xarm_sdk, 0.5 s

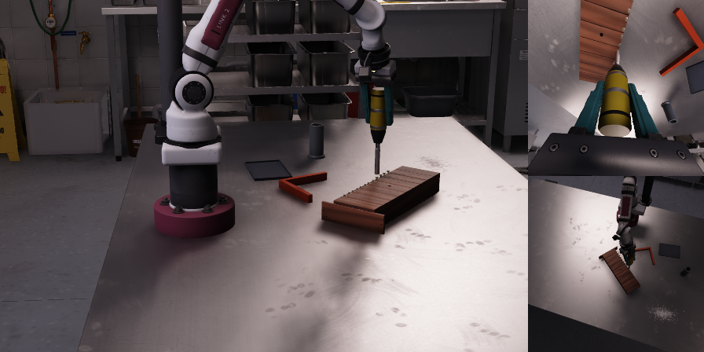R 413 127 189, 15 26 -95, -86 50 0, 37. Camera 49 -1636 621, 6 95 -30, 100 -6 -1
arm.set_servo_cartesian([413.0, 126.7, 188.9, -179.9, 17.3, -120.1])
arm.set_gripper_position(393)

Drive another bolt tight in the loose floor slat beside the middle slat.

arm.set_servo_cartesian([412.7, 126.1, 183.2, -179.9, 17.3, -120.2])
arm.set_gripper_position(290)
